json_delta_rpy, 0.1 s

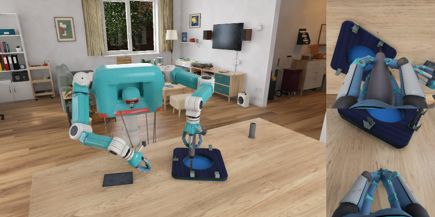R 468 8 44, 0 70 -72, 82 -41 -40, 0, tips 0 -4 123, 4 0 123, 0 6 123, -6 0 124. L 559 209 185, -1 -1 -100, 82 -57 -1, 22, tips 0 17 122, 18 0 122, 0 -18 122, -17 0 122. Base. Camera 1446 -210 703, -91 28 -32, 30 95 -2

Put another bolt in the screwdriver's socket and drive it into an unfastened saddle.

{"left": {"grip": 0.06, "middle": {"middle_x": 0.0, "middle_y": 0.0, "middle_z": -1.0}, "ring": {"ring_x": 0.0, "ring_y": 0.0, "ring_z": -1.0}}}
